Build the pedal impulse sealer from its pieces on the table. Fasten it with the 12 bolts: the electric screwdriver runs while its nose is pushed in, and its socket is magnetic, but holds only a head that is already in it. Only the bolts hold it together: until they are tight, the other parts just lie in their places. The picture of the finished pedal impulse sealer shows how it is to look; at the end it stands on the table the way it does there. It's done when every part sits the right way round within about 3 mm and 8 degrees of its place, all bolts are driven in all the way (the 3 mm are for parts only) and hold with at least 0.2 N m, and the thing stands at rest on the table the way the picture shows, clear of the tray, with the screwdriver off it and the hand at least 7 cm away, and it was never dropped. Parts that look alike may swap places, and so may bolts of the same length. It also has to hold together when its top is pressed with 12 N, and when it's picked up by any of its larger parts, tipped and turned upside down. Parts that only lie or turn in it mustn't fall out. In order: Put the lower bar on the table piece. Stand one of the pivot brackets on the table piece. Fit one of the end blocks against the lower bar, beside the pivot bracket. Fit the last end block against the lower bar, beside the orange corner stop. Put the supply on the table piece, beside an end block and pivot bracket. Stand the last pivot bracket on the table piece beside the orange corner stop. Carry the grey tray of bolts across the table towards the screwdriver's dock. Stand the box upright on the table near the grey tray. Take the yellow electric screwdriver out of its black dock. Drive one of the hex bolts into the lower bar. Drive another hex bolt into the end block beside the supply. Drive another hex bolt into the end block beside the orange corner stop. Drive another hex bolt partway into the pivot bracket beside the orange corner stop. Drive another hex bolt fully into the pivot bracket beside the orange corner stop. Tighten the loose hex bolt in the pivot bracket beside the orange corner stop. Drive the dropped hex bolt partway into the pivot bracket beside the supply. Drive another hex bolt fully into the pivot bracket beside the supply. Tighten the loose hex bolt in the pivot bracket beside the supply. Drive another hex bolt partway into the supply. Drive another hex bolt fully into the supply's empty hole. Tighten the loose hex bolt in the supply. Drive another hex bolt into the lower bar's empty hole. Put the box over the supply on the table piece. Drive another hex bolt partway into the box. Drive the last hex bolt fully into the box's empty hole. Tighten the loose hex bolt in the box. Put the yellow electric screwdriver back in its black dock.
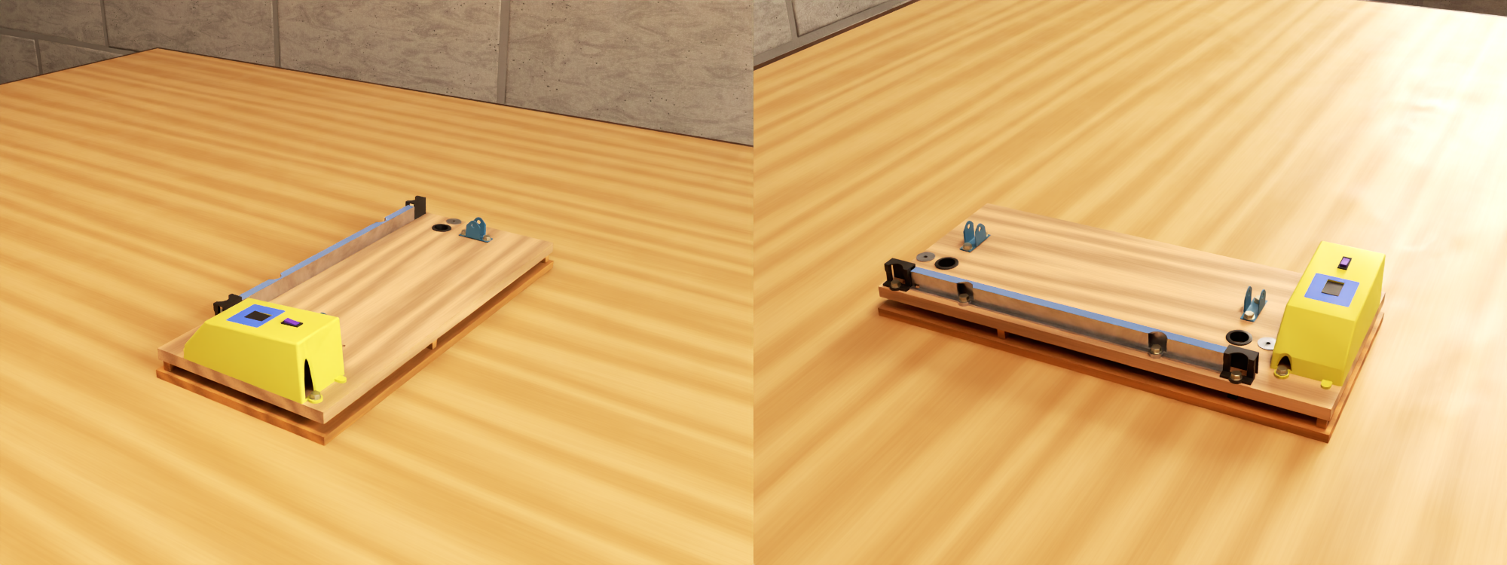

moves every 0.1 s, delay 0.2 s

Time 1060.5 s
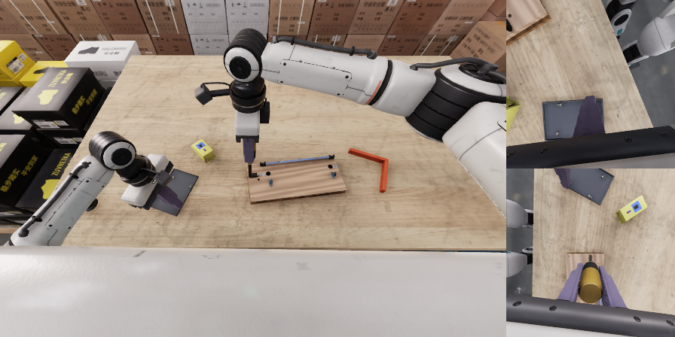C559 R499610329501600500502500600034e569546302 L445643304516598493473498404000e395593244

hold
hold
hold
hold
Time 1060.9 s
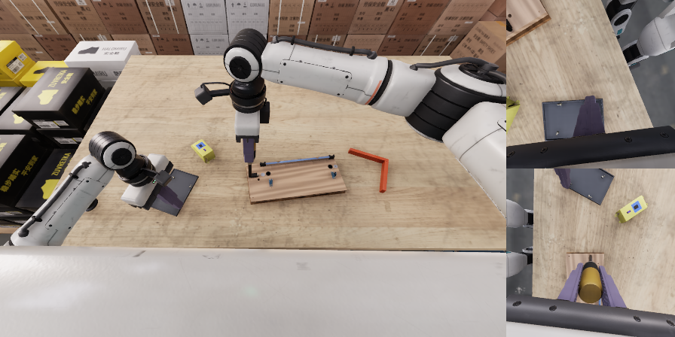C559 R499610329501600500502500600034e569546302 L445643304516598493473498404000e395593244

hold
hold
hold
hold
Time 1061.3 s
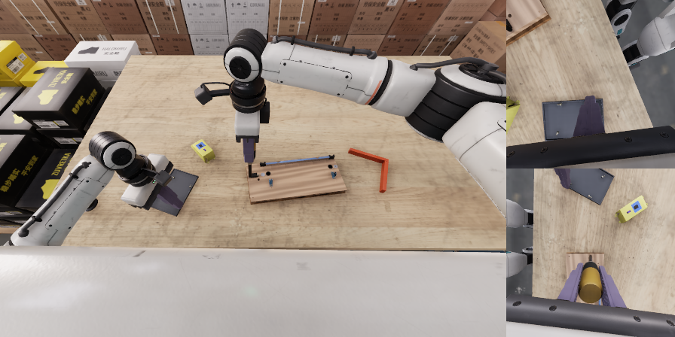C559 R499610329501600500502500600034e569546302 L445643304516598493473498404000e395593244

hold
hold
hold
hold
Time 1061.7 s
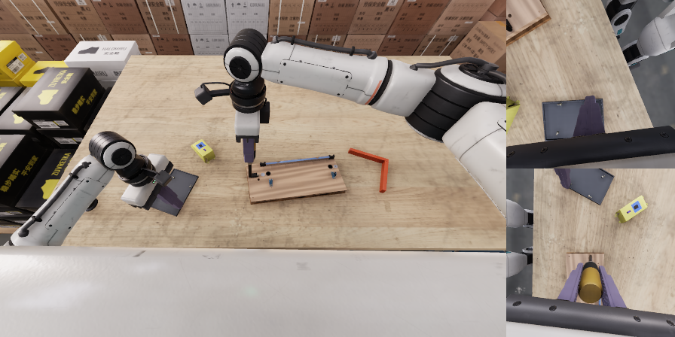C559 R499610329501600500502500600034e569546302 L445643304516598493473498404000e395593244

hold
hold
hold
hold
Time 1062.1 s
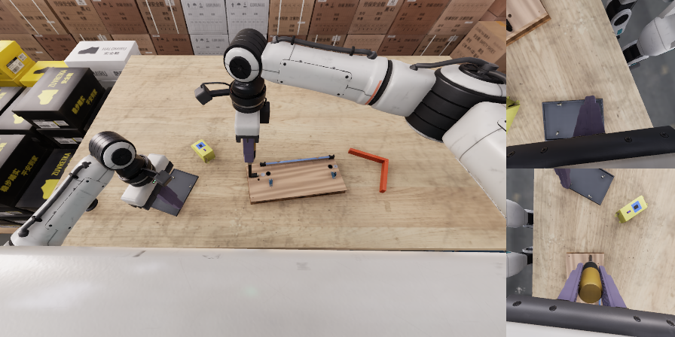C559 R499610329501600500502500600034e569546302 L445643304516598493473498404000e395593244

hold
hold
hold
hold
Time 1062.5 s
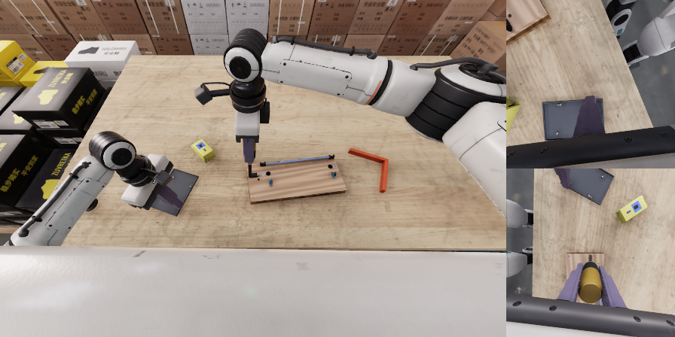C559 R499610329501600500502500600034e569546302 L445643304516598493473498404000e395593244

hold
hold
hold
hold
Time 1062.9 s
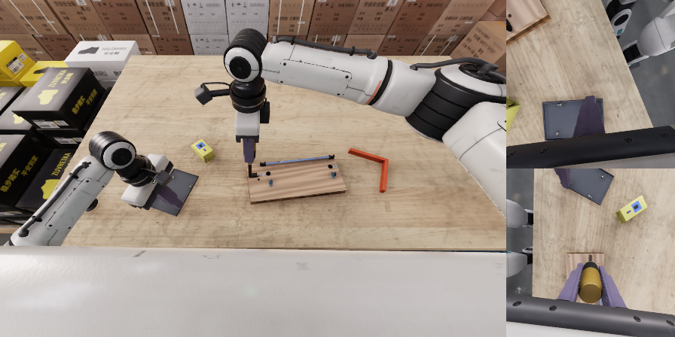C559 R499610329501600500502500600034e569546302 L445643304516598493473498404000e395593244

hold
hold
hold
hold
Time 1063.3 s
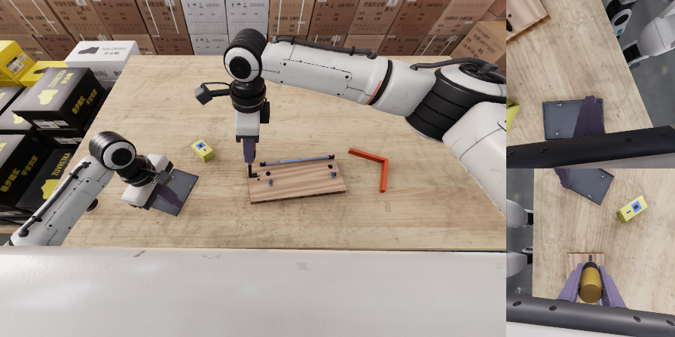C559 R499610329501600500502500600034e569546302 L445643304516598493473498404000e395593244

hold
hold
hold
hold
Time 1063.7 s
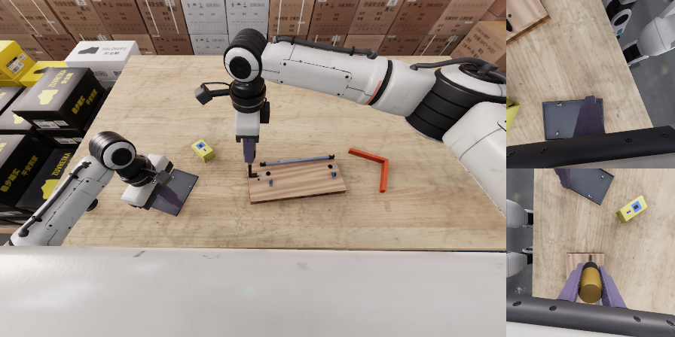C559 R499610329501600500502500600034e569546302 L445643304516598493473498404000e395593244

hold
hold
hold
hold
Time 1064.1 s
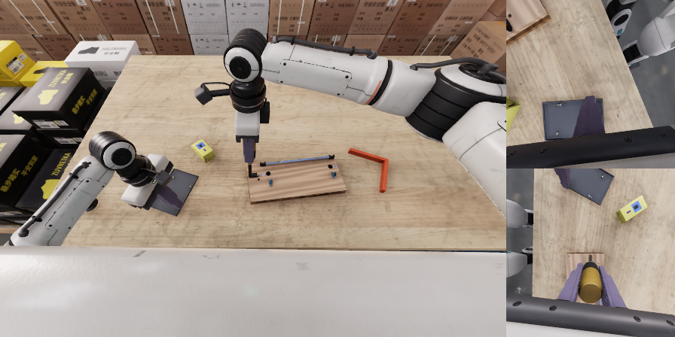C559 R499610329501600500502500600034e569546302 L445643304516598493473498404000e395593244

hold
L500501500
L500502500
L500504500
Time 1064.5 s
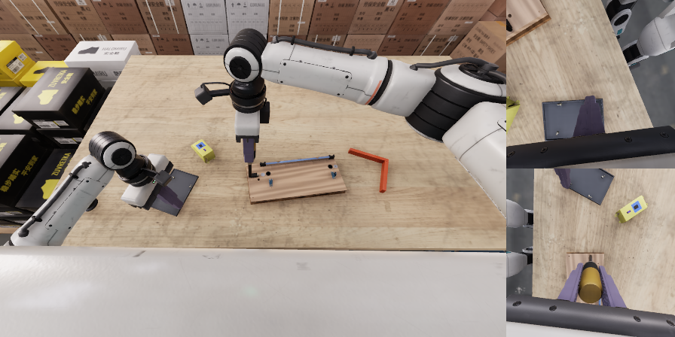C559 R499610329501600500502500600034e569546302 L445643304516598493473498404000e395593244

L500506500
L500507500
L500506500
L500504500
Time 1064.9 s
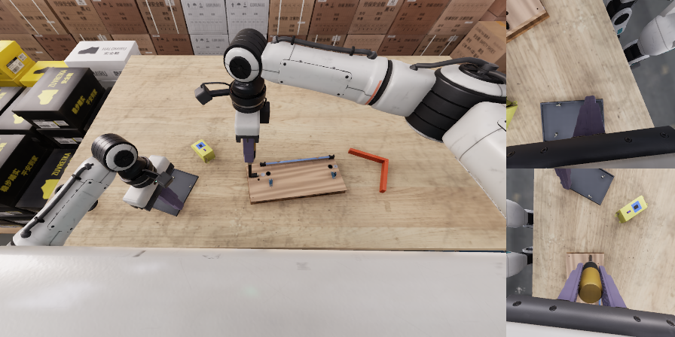C559 R499610329501600500502500600034e569546302 L445645304516598493473498404000e396594244

L497501501
L494500502
L492499502
L493498502
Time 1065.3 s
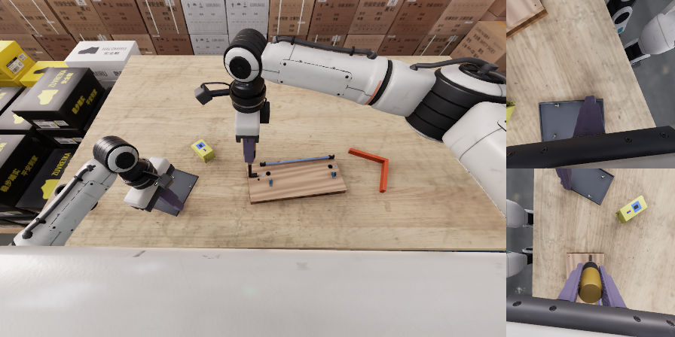C559 R499610329501600500502500600034e569546302 L444646304516598493473498404000e396594243

L496493501
L499488500
L501487500e496496504
L501489500
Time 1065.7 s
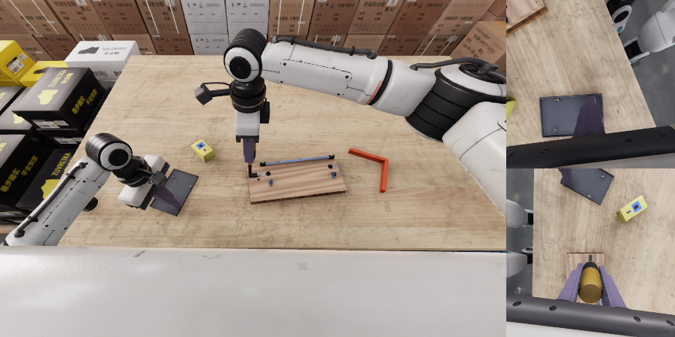C559 R499610329501600500502500600034e569546302 L441644305516598493473498404000e394593243

hold
hold
L501500500
hold
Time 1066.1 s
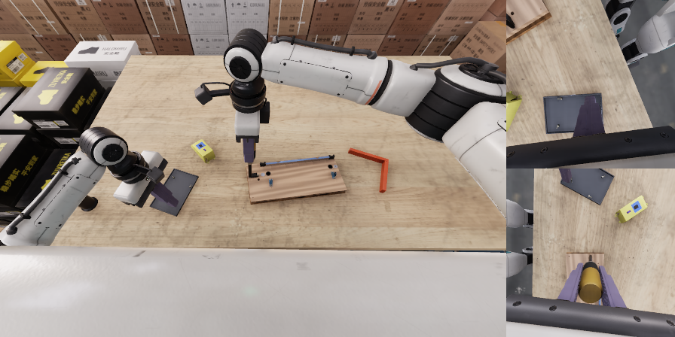C559 R499610329501600500502500600034e569546302 L442641305516598493473498404000e393591245

L500500500
hold
hold
hold
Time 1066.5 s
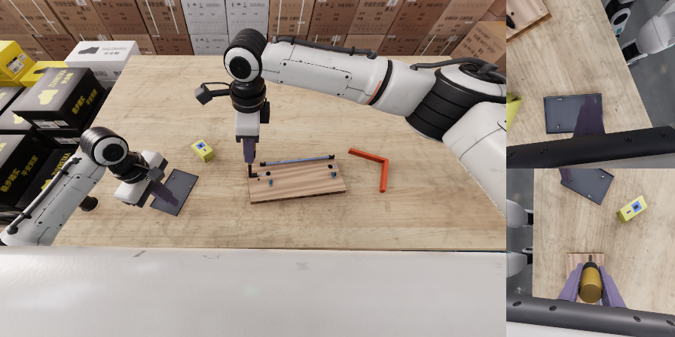C559 R499610329501600500502500600034e569546302 L442641305516598493473498404000e393592245

hold
hold
hold
hold
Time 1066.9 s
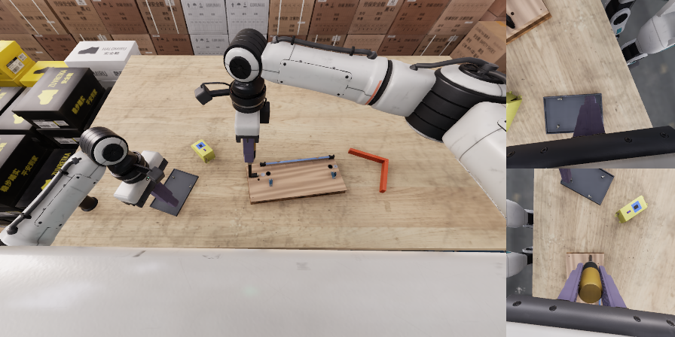C559 R499610329501600500502500600034e569546302 L442641305516598493473498404000e393592245

hold
hold
hold
hold
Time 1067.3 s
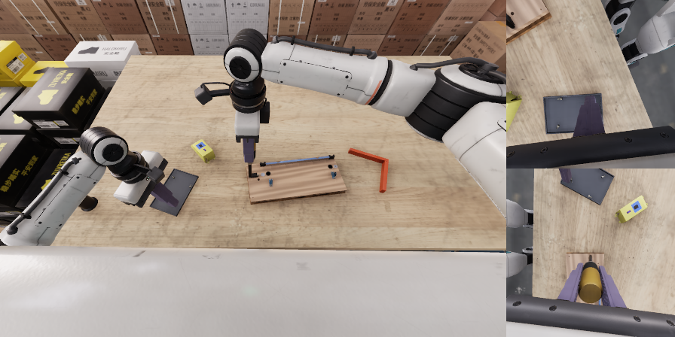C559 R499610329501600500502500600034e569546302 L442641305516598493473498404000e393592245

hold
hold
hold
hold
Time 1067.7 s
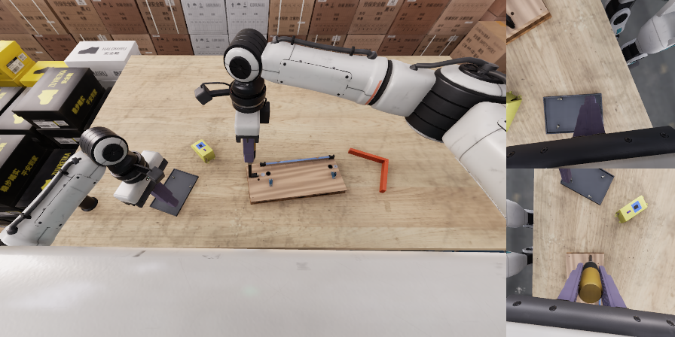C559 R499610329501600500502500600034e569546302 L442641305516598493473498404000e393592245

hold
hold
hold
hold
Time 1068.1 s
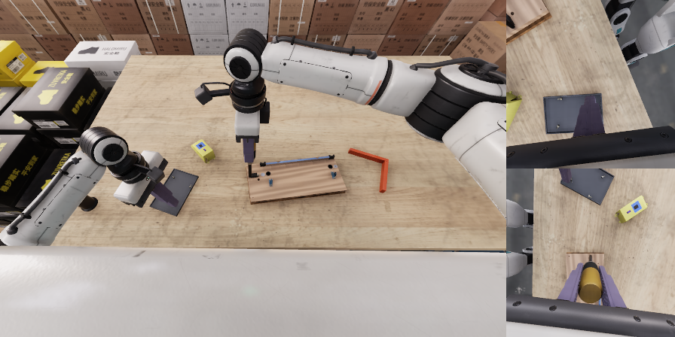C559 R499610329501600500502500600034e569546302 L442641305516598493473498404000e393592245

hold
hold
hold
hold
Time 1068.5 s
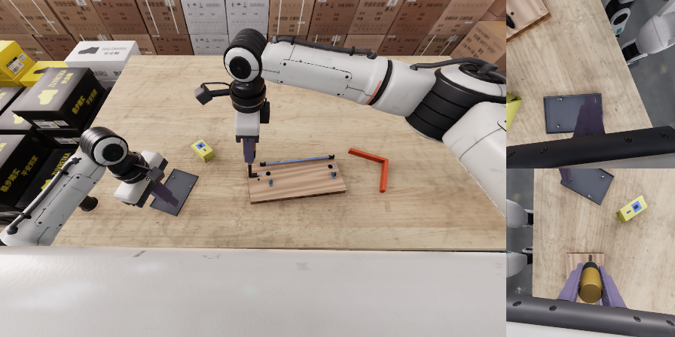C559 R499610329501600500502500600034e569546302 L442641305516598493473498404000e393592245

hold
hold
hold
hold
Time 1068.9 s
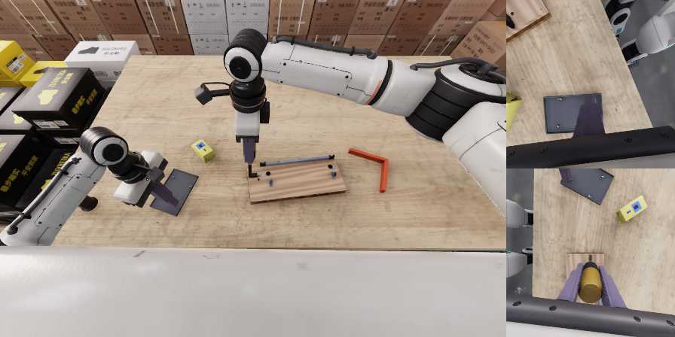C559 R499610329501600500502500600034e569546302 L442641305516598493473498404000e393592245

hold
hold
hold
hold
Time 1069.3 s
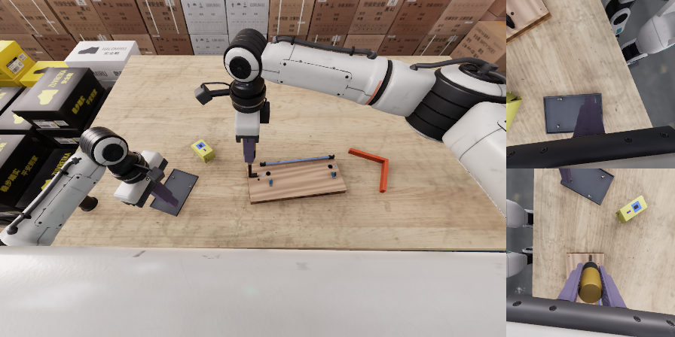C559 R499610329501600500502500600034e569546302 L442641305516598493473498404000e393592245

hold
hold
hold
hold
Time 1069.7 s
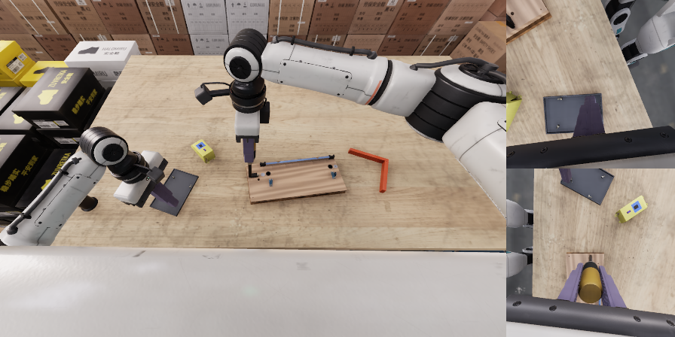C559 R499610329501600500502500600034e569546302 L442641305516598493473498404000e393592245

hold
hold
hold
hold
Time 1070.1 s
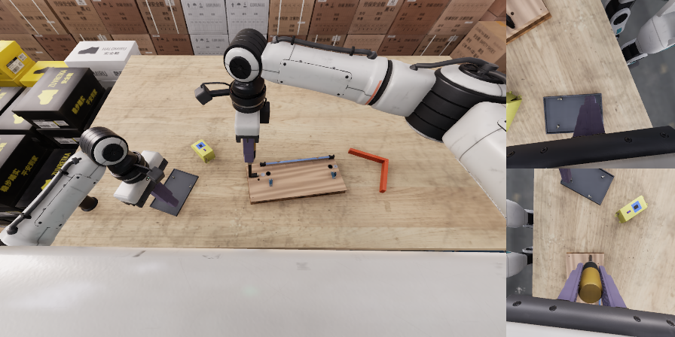C559 R499610329501600500502500600034e569546302 L442641305516598493473498404000e393592245

hold
hold
hold
hold
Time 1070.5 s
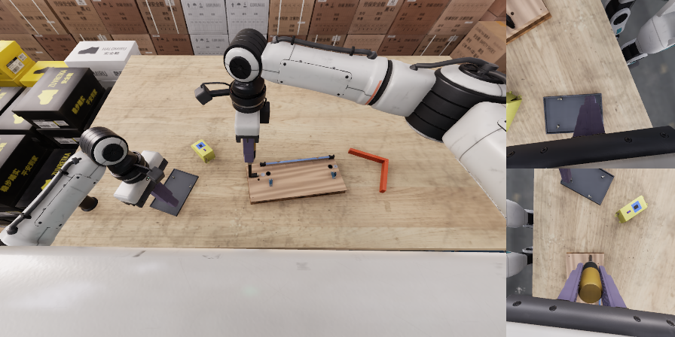C559 R499610329501600500502500600034e569546302 L442641305516598493473498404000e393592245

hold
hold
hold
hold
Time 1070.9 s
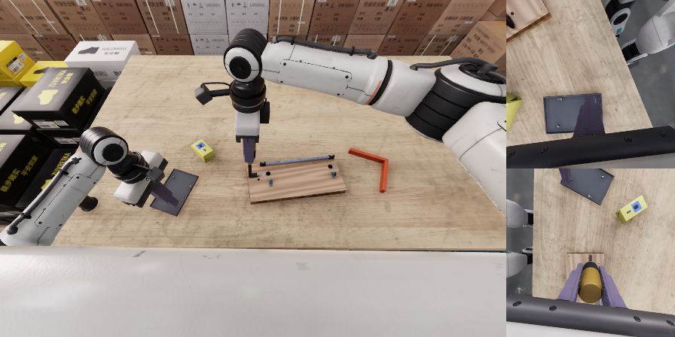C559 R499610329501600500502500600034e569546302 L442641305516598493473498404000e393592245

hold
hold
hold
hold
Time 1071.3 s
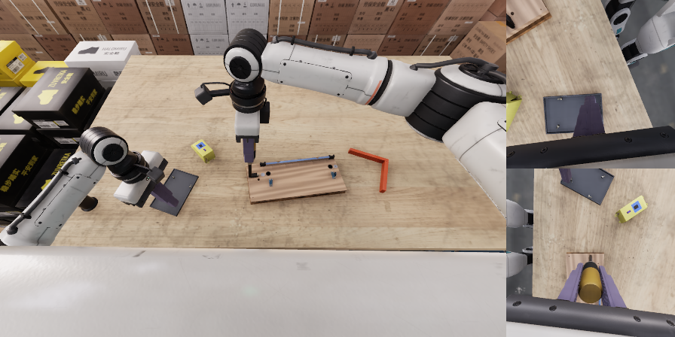C559 R499610329501600500502500600034e569546302 L442641305516598493473498404000e393592245

hold
L500500501
L497500508501500503500
L492501516502500507500
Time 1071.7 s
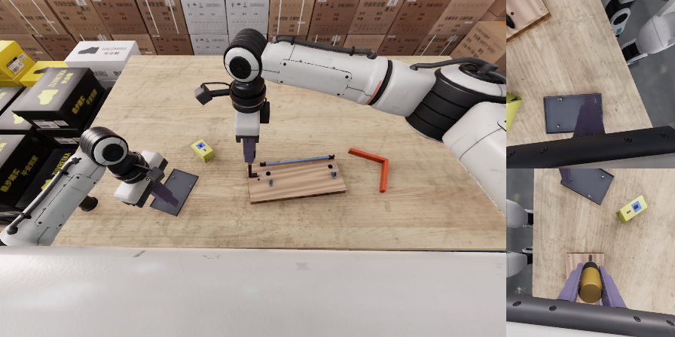C559 R499610329501600500502500600034e569546302 L442641305516598493473498404000e393592245

L487503528503500510500
L483504538504500513500
L481504543504500515500
L481503542504500515500
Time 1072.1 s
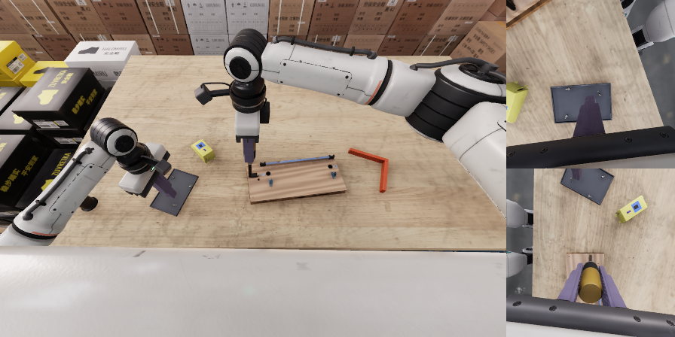C559 R499610329501600500502500600034e569546302 L438641314505600497474498404000e395591251

L485502532504500511500
L490502520503500508500
L495501510
L499500503
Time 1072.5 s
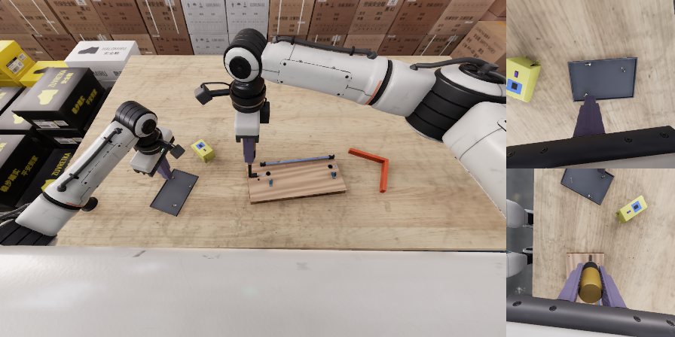C559 R499610329501600499502500600034e569546302 L431643330485599501474498403000e401589264

hold
hold
hold
hold
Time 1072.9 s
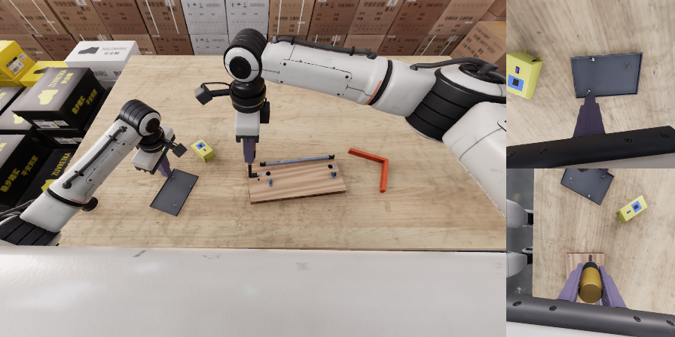C559 R499610329501600500502500600034e569546302 L430643332483599502474498403000e402589265

hold
hold
hold
hold
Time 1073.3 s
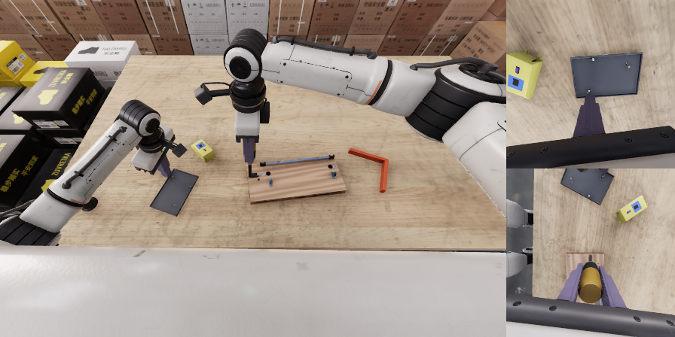C559 R499610329501600500502500600034e569546302 L430643332483599502474498403000e402589265

hold
hold
hold
hold
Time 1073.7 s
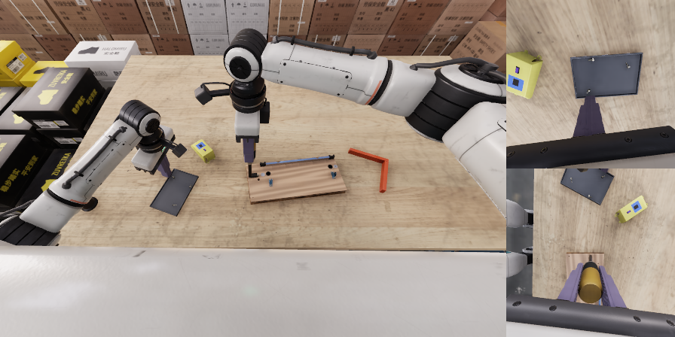C559 R499610329501600500502500600034e569546302 L430643332483599502474498403000e402589265

hold
hold
hold
hold
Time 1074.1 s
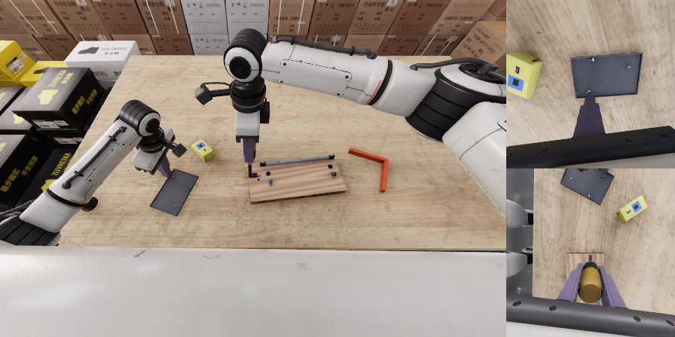C559 R499610329501600500502500600034e569546302 L430643332483599502474498403000e402589265

hold
hold
hold
hold
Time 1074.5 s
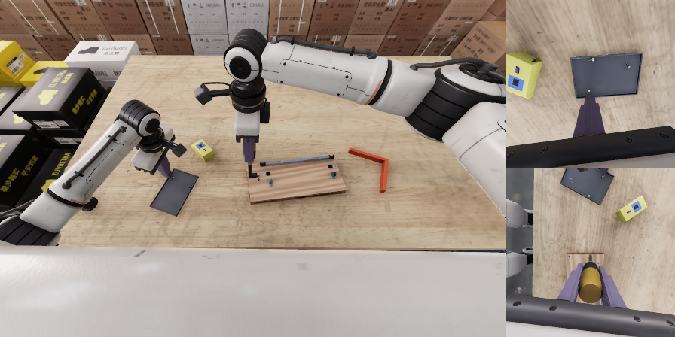C559 R499610329501600500502500600034e569546302 L430643332483599502474498403000e402589265

hold
hold
hold
hold
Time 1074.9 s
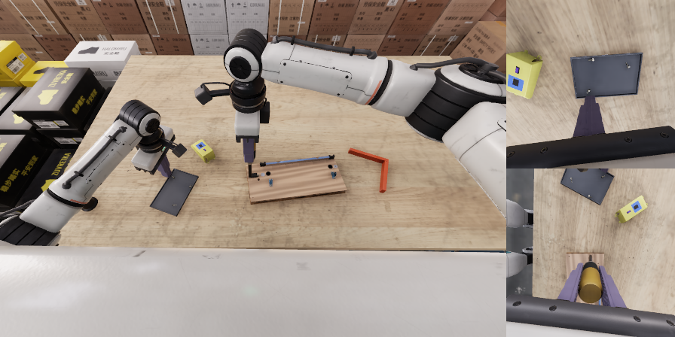C559 R499610329501600500502500600034e569546302 L430643332483599502474498403000e402589265

hold
hold
hold
hold
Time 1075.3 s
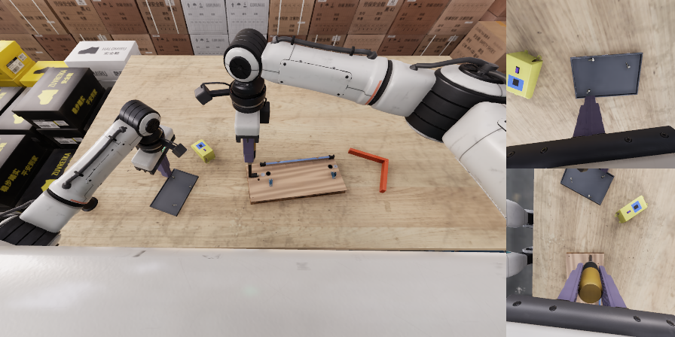C559 R499610329501600500502500600034e569546302 L430643332483599502474498403000e402589265

L500502500
L500504500
L500506500
L499507500
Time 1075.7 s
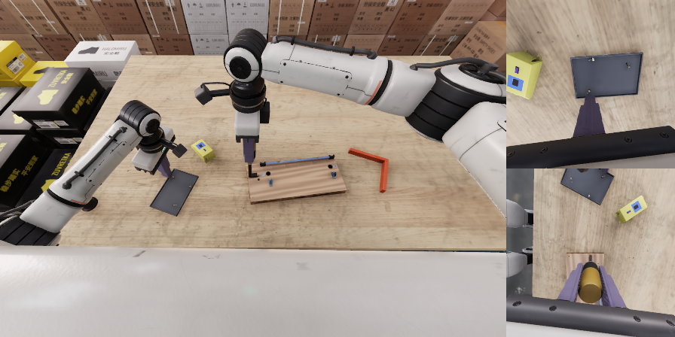C559 R499610329501600500502500600034e569546302 L430643332483599502474498403000e402589265

L499506500
L500504500
L503502500
L505501499
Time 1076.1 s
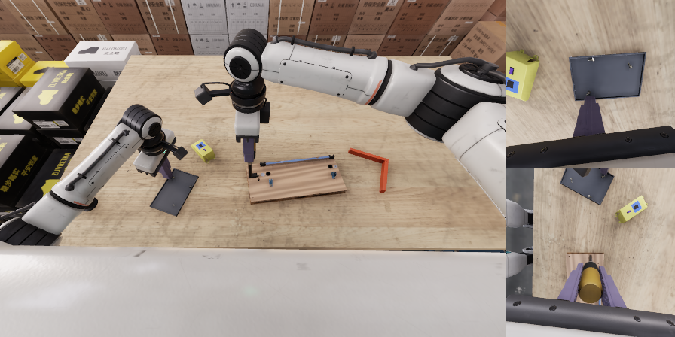C559 R499610329501600500502500600034e569546302 L430646332483599502474498403000e402589264

L507499498
L508498498
L505494499500500501500
L502488499
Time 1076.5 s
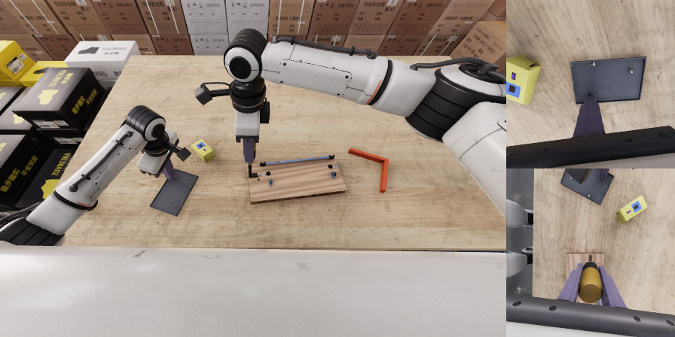C559 R499610329501600500502500600034e569546302 L432646331483599502474498403000e403590265

L500487500
L498489501
L498493500
hold
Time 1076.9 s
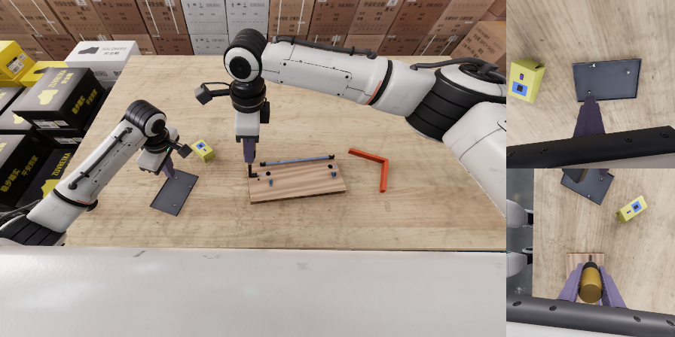C559 R499610329501600500502500600034e569546302 L433642331482598503474498403000e404590266

L500500500
hold
hold
hold
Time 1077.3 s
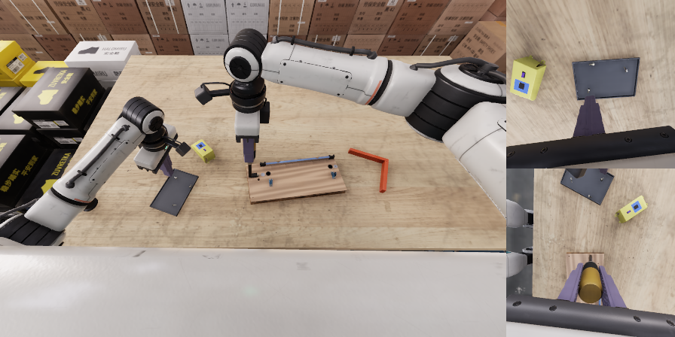C559 R499610329501600500502500600034e569546302 L433640331482598502474498403000e404589266

hold
hold
hold
hold
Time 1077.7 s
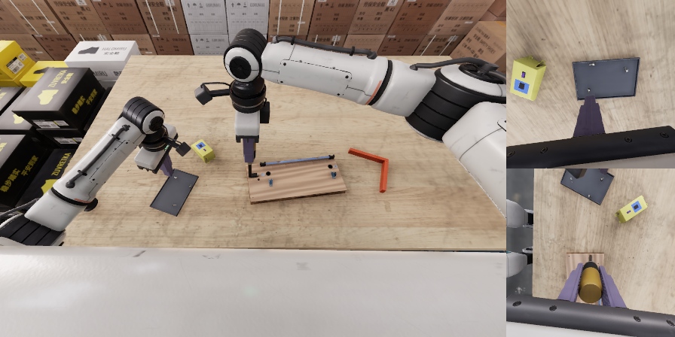C559 R499610329501600500502500600034e569546302 L433640331482598502474498403000e404589266

hold
hold
hold
hold
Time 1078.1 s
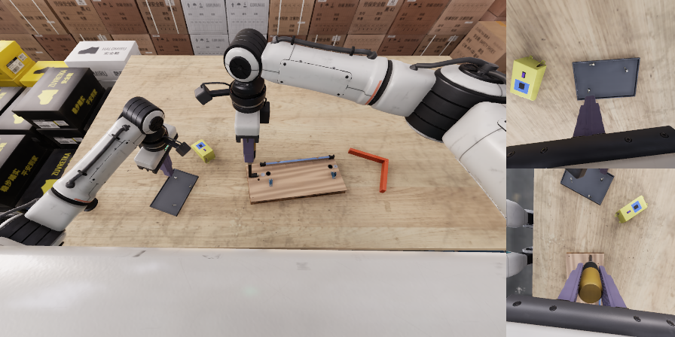C559 R499610329501600500502500600034e569546302 L433640331482598502474498403000e404589266

hold
hold
hold
hold
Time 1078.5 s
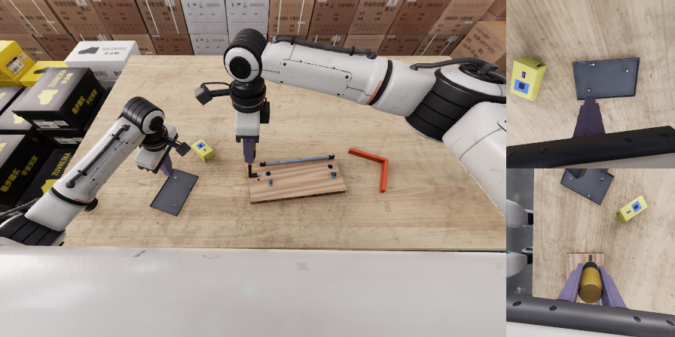C559 R499610329501600500502500600034e569546302 L433640331482598502474498403000e404589266

hold
hold
hold
hold
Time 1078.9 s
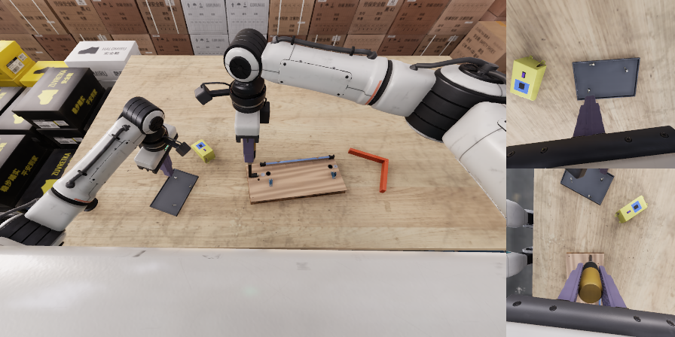C559 R499610329501600500502500600034e569546302 L433640331482598502474498403000e404589266

hold
hold
hold
hold
